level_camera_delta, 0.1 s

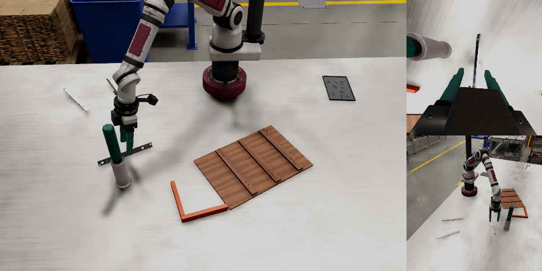R -241 779 715, -15 99 -7, -45 -1 89, 50. Camera 1591, 0 72 70, 100 0 0

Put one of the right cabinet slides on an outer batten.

R516520498500499500500
